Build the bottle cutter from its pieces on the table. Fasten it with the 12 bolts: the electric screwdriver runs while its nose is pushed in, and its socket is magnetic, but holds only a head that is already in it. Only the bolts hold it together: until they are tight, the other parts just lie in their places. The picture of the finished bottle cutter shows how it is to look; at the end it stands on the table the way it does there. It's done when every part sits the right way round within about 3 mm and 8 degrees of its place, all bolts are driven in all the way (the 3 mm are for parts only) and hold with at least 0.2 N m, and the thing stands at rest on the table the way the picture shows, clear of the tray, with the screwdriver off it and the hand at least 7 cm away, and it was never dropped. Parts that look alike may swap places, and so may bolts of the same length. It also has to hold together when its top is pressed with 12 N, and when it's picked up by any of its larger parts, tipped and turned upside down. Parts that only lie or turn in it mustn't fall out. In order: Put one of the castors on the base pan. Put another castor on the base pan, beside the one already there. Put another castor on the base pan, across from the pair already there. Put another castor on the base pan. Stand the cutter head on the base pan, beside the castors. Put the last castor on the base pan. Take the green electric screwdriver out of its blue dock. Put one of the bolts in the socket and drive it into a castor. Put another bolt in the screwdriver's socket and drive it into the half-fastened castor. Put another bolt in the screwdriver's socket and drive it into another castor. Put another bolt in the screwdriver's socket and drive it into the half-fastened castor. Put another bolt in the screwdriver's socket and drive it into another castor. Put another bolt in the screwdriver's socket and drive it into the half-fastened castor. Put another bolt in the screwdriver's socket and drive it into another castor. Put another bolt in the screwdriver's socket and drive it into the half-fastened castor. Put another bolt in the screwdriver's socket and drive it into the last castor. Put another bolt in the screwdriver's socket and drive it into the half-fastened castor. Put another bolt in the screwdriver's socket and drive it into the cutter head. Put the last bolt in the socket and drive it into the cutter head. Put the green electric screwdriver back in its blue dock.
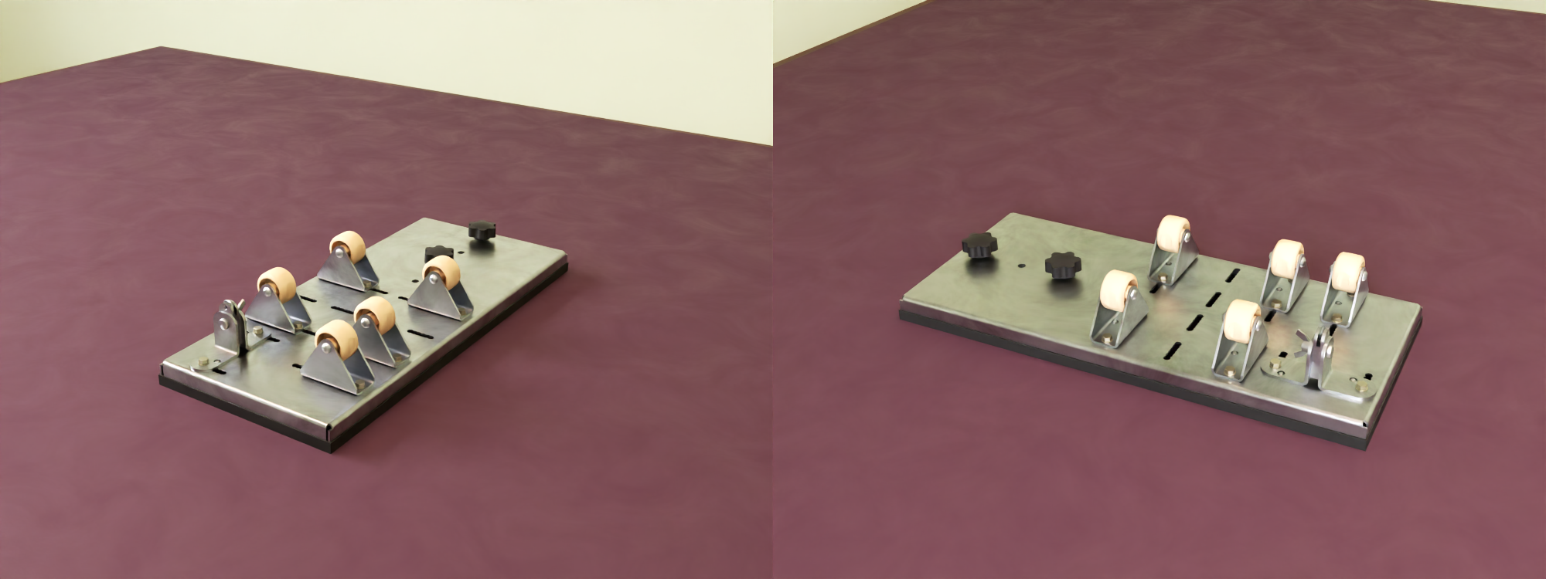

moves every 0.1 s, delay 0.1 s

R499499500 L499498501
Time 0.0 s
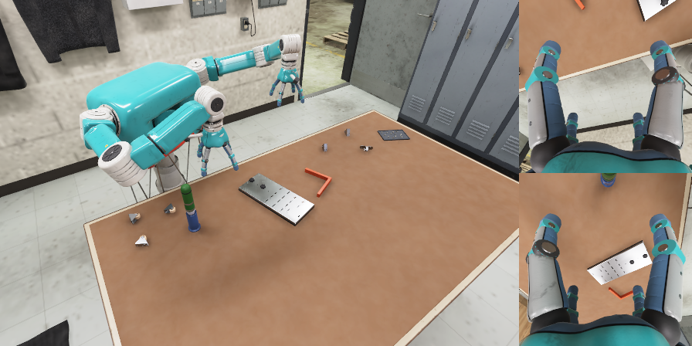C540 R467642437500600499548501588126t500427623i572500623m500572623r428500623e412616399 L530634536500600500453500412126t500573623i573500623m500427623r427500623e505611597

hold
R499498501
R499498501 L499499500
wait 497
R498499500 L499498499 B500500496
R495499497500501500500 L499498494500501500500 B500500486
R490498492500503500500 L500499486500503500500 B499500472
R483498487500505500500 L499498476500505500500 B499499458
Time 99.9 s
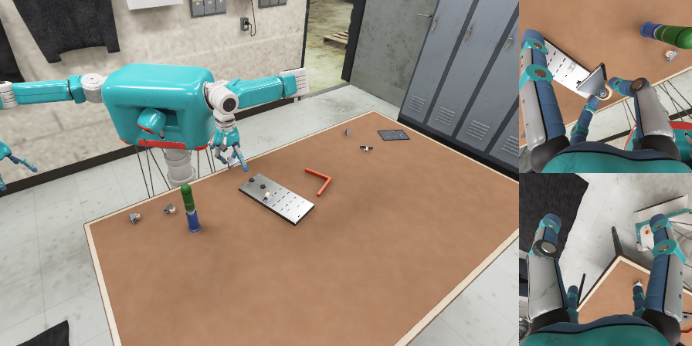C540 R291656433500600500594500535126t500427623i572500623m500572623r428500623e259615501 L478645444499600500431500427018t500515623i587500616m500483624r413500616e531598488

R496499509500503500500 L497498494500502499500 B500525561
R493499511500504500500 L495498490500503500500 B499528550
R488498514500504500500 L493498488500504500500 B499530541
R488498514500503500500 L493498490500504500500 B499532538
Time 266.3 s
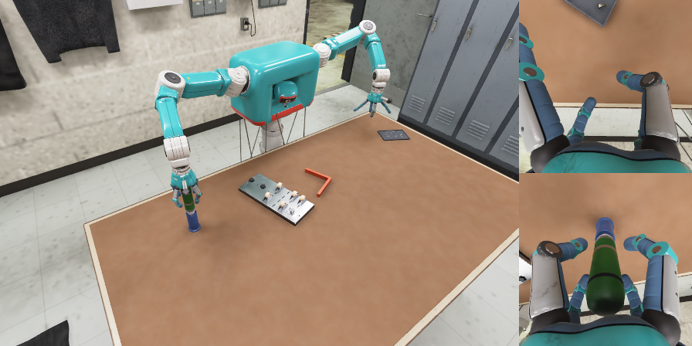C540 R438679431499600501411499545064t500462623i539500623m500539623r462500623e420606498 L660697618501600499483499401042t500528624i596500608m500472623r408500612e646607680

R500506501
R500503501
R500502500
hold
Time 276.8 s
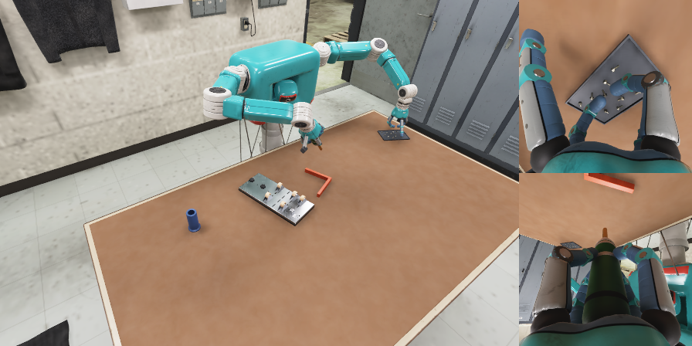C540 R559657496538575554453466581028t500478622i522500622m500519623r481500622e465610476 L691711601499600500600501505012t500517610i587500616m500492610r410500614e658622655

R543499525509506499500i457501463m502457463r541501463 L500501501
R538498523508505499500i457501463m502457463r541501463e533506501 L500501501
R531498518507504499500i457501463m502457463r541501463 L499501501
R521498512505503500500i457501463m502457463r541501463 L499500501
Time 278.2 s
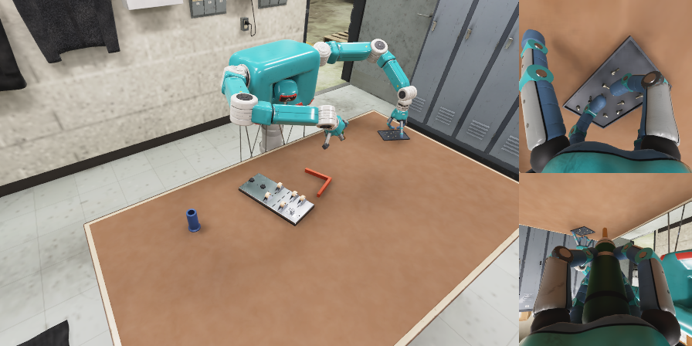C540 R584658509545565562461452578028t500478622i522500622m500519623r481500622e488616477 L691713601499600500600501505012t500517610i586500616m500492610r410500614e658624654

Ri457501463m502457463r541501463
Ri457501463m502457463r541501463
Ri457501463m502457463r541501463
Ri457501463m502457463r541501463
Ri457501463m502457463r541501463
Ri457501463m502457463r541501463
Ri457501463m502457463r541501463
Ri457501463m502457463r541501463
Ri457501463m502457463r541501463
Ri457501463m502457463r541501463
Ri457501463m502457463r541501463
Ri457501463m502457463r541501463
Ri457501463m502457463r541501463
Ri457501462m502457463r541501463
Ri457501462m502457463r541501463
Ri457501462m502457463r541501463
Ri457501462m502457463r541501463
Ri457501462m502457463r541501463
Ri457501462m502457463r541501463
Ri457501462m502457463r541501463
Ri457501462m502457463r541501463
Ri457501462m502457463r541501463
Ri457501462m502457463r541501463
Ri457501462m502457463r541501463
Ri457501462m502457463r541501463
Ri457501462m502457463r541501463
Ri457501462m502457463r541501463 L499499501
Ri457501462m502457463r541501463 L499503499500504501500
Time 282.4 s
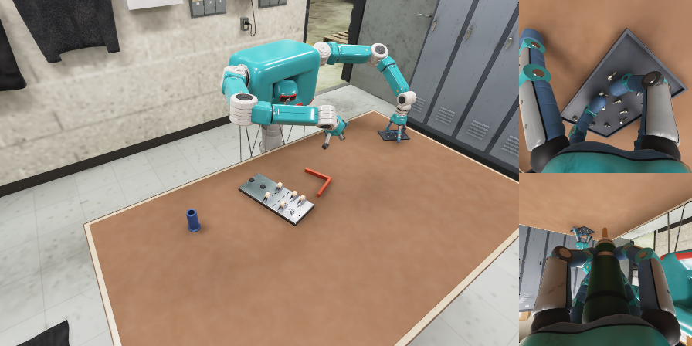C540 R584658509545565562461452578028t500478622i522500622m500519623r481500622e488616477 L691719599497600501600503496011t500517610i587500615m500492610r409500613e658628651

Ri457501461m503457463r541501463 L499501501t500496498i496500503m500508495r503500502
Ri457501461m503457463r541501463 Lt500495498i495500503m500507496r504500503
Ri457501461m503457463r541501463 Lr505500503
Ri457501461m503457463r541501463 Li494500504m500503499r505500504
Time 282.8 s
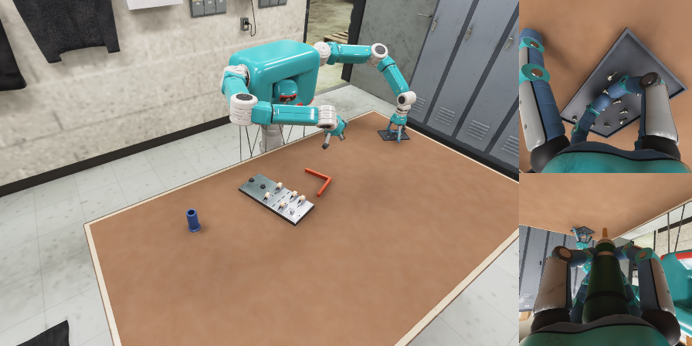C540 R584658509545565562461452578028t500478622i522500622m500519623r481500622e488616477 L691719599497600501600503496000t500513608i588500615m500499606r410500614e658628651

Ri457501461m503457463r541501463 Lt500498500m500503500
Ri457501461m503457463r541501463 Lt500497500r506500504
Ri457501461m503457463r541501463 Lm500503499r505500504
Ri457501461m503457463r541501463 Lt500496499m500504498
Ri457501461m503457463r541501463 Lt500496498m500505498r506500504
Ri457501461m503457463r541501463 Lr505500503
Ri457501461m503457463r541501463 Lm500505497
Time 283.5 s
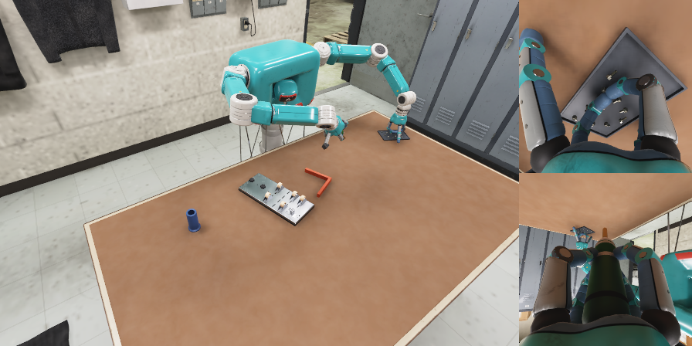C540 R584658509545565562461452578028t500478622i522500622m500519623r481500622e488616477 L691719599497600500600503496000t500511609i587500615m500501607r411500615e658628651

Ri457501461m503457463r541501463 Lm500505497r506500504
Ri457501461m503457463 Lt500496498
Ri457501461m503457463 L500498502
Ri456501461m503457463r541501464 L500494502
Ri456501461m503457463r541501464 L499489501t500495497i494500503m500506496
R499498501i456501461m503457463r541501464 L499499501i494500503r504500502
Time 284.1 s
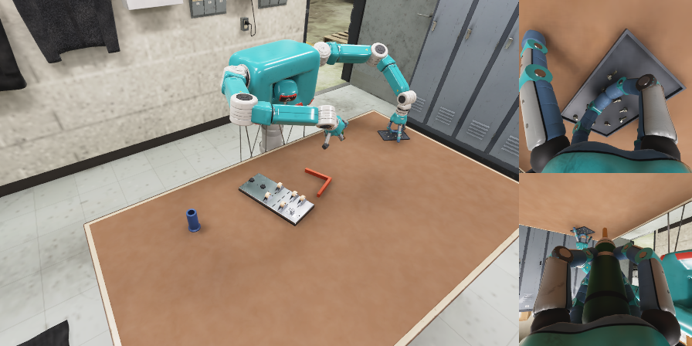C540 R584658509545565562461452578028t500478622i522500622m500519623r481500622e488617477 L691718599497600500600503496000t500510610i585500617m500501608r414500617e658628651

Rt501531479i456501461m503457463r541501464 L500503501i494500503
Rt501531479i456501461m503457463r541501464 Li495500503r502500501
Rt501531479i456501461m503457463r541501464 Lr504500502
Rt501531479i456501461m503457463r541501464 Li495500503r505500503
Rt501531479i456501461m503457463r541501464 Li496500502
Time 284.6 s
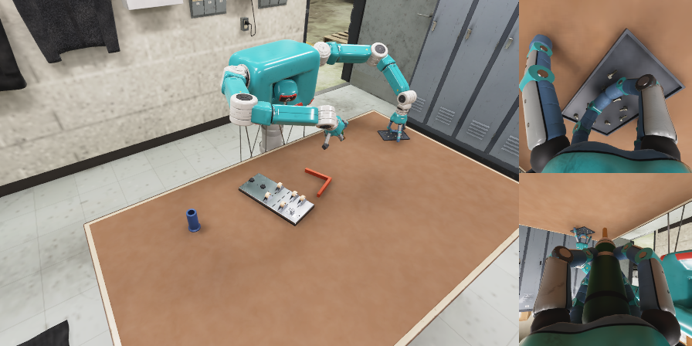C540 R584659509545565562461452578028t500478622i522500622m500519623r481500622e488617477 L691718599497600500600503496000t500510610i580500620m500501608r418500619e658628652

Rt501531479i456501461m503457464r541501464
Rt501531479i456501461m503457464r541501464 Lr504500502
Rt501531479i456501461m503457463r541501464 L500499501i497500502r502500501
Rt501531479i456501461m503457463r541501464 L500495501500500499500t500497498i501500500m500502497r499500499
Rt501531479i456501461m503457463r541501464 L499489501500500498500t500499500i504500498m500494501r496500498
Rt501531479i456501461m503457463r541501464 L499488500t500501501i514500490m500488502r486500490
Rt501531479i456501461m503457463r541501464 L500489500499500498500t500502501m500489503r486500490
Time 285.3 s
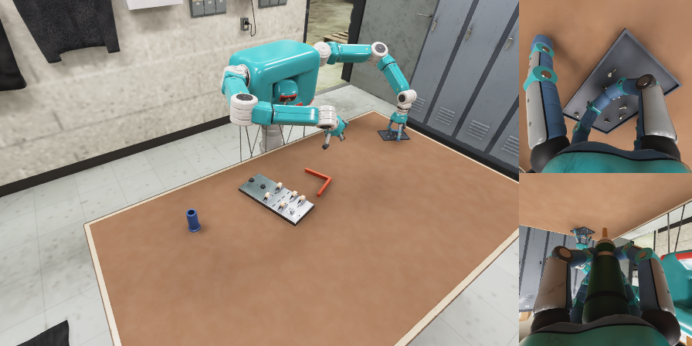C540 R584659509545565562461452578028t500478622i522500622m500519623r481500622e488617477 L691717599498600501600502496000t500510610i581500620m500500608r417500619e658626652

Rt501531479i456501461m503457463r541501464 L500492500t500502501i511500491
Rt501531479i456501461m503457463r541501464 Li506500495r497500497
Rt501531479i456501461m503457463r541501464 L499496501i504500497r498500498
Rt501531479i456501461m503457463r541501464
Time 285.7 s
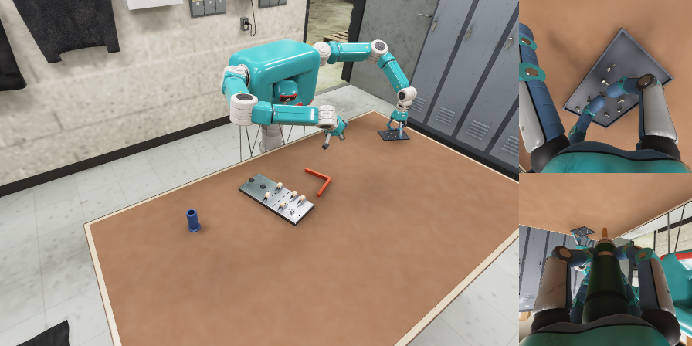C540 R584659509545565562461452578028t500478622i522500622m500519623r481500622e488617477 L691714599500600500600500496009t500512611i594500610m500489611r405500610e658625654

Rt501531479i456501461m503457463r541501464
Rt501531479i456501461m503457463r541501464
Rt501531479i456501461m503457463r541501464
Rt501531479i456501461m503457463r541501464
Rt501531479i456501461m503457463r541501464
Rt501531479m503457463r541501464
Rt501531479m503457463r541501464
Rt501531479m503457463r541501464
Rt501531479m503457463r541501464
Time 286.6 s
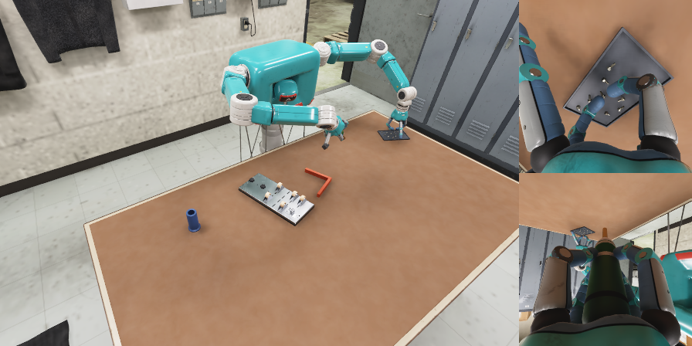C540 R584659509545565562461452578028t500478622i522500622m500519623r481500622e488617477 L691713599500600500600500496010t500512611i597500608m500489611r404500609e658624654

Rt501531479m503457463r541501464
Rt501531479m503457463r541501464
Rt501531479i456501460m503457463r541501464
Rt501531479i456501460m503457463r541501464
Rt501531479i456501460m503457463r541501464
Rt501531479i456501460m503457463r541501464
Rt501531479m503457463r541501464
Rt501531479m503457463r541501464
Rt501531479m503457463r541501464
Rt501531479m503457463
Rt501531479m503457463
Rt501531479m503457463
Rt501531479m503457463
Rt501531479m503457463
Rt501531479m503457463
Rt501531479m503457463
Rt501531479m503457463
Rt501531479m503457463
Rt501531479m503457463
Rt501531479m503457463
Rt501531479m503457463
Rt501531479m503457463
Rt501531479m503457463
Rt501531479m503457463
Rt501531479m503457463
Rt501531479m503457463
Rt501531479m503457463
Rt501531479m503457463
Rt501531479m503457463
Rt501531479m503457463
Rt501531479m503457463
Rt501531479m503457463
Rt501531479m503457463
Rt501531479m504457463
Rt501531479m504457463r540501465
Rt501531479m504457463
Rt501531479m504457463
Rt501531479m504457463
Rt501531479m504457463
Rt501531479m504457463
Rt501531479m504457463
Rt501531479m504457463
Rt501531479m504457463
Rt501531479m504457463
Rt501531479m504457463
Rt501531479m504457463
Rt501531479m504457463
Rt501531479m504457463
Rt501531479m504457463
Rt501531479m504457463
Rt501531479m504457463
Rt501531479m504457463
Rt501531479i456500459m504457463
Rt501531479m504457463
Rt501531479m504457463
Rt501531479m504457463
Rt501531479m504457463
Rt501531479m504457463
Rt501531479m504457463 L500501501500502500500
Rt501531479m504457463 L501506501500506500500
Rt501531479m504457463 L502509500500507500500
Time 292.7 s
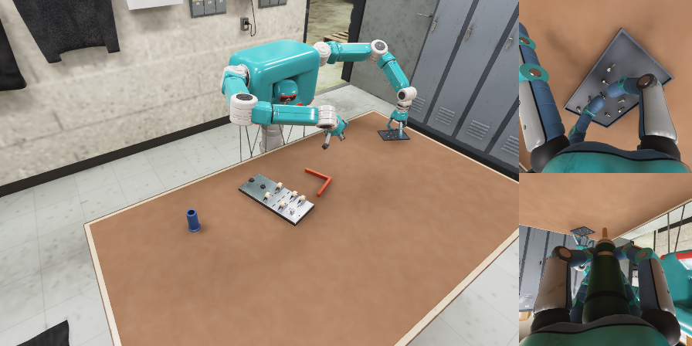C540 R584658509545565562461452578028t500478622i522500622m500519623r481500622e488617477 L691714599500600500600500494010t500512611i597500608m500489611r404500609e658625654

Rt501531479m504457463 L501508500500505500500
Rt501531479m504457463 L500506500
Rt501531479m504457463 L500505501
Rt501531479m504457463 L500505501
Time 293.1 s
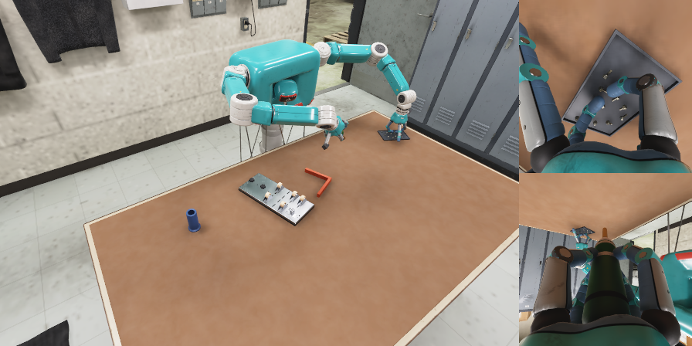C540 R584659509545565562461452578028t500478622i522500622m500519623r481500622e488617477 L692718599500600500599500487010t500512611i597500608m500489611r404500609e658627652

Rt501531479m504457463 L499504501
Rt501531479m504457463 L499502501
Rt501531479m504457463 Lm500499501
Rt501531479m504457463 L499502501
Rt501531479m504457463 Lt500501502m500498502
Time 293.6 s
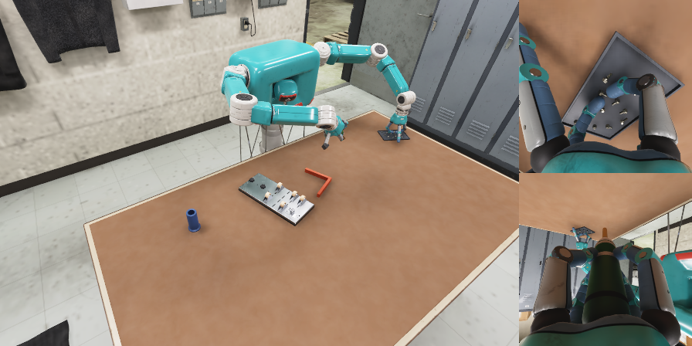C540 R583659509545565562461452578028t500478622i522500622m500519623r481500622e488617477 L692719599500600500599500488009t500511610i597500608m500489610r404500609e658628652

Rt501531479m504457463
Rt501531479m504457463
Rt501531479m504457463 Lt500497501m500503501
Rt501531479m504457463 Lt500496501
Rt501531479m504457463 Lm500504501
Rt501531479m504457463 Lt500496501m500504501
Rt501531479m504457463 Lt500497501m500503501
Rt501531479m504457463 Lt500500501m500499501
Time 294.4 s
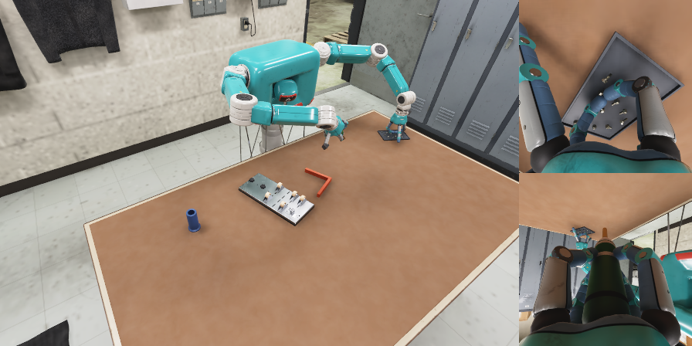C540 R584659509545565562461452578028t500478622i522500622m500519623r481500622e488617477 L692719599500600500599500488000t500506610i597500608m500493610r404500609e658628652

Rt501531479m504457463 Lt500500499i499500501m500502498r501500501
R500497500t501531479m504457463 Lt500499498i497500503m500504497r504500504
Rt501531479m504457463 Lt500498499i496500504r505500504
Rt501531479m504457463 Li496500504r505500504
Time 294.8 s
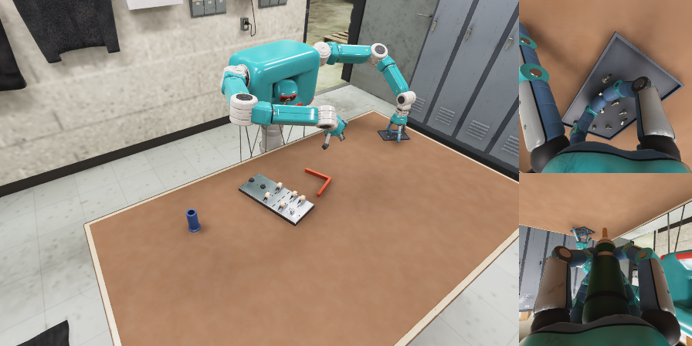C540 R584659509545565562461452578028t500478622i522500622m500519623r481500622e488617477 L692720599500600500599500488000t500506609i596500609m500494609r405500609e658628652

Rt501531479m504457463 Li496500503m500505498r504500503
Rt501531479m504457463 Lt500497499i496500503m500506497r505500504
Rt501531479m504457463 Lt500497498i496500503r505500504
Rt501531479m504457463 Lt500496497i495500504m500507495r506500504
Rt501531479m504457463 L499499501t500495497i495500504m500508495
Rt501531479m504457463 L498496501
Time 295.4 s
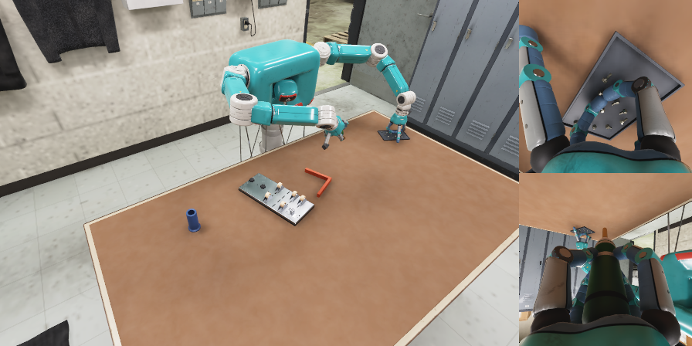C540 R584659509545565562461452578028t500478622i522500622m500519623r481500622e488617477 L692719599500600500599500488000t500506610i591500613m500494610r410500614e658628652

Rt501531479m504457463 L498492501i495500504r506500504
Rt501531479m504457463 L499487501m500508494r506500504
Rt501531479m504457463 L500484501r506500503
Rt501531479m504457463 L499486501r505500503
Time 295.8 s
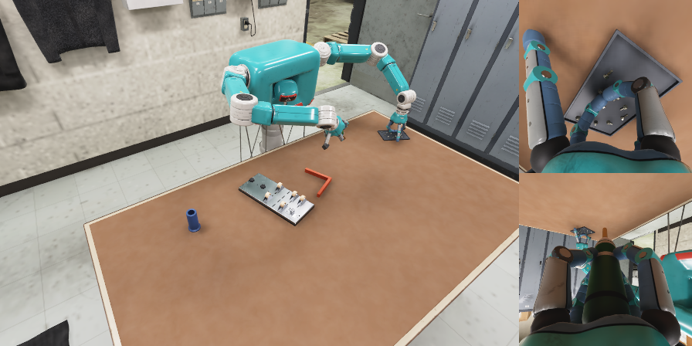C540 R584659509545565562461452578028t500478622i522500622m500519623r481500622e488617477 L692717599500600500599500488000t500505610i586500617m500494610r416500618e658627653

Rt501531479m504457463 L499490501r504500502
Rt501531479m504457463 L500493500r504500502
Rt501531479m504457463 L500495500
Rt501531479m504457463 Lr503500501
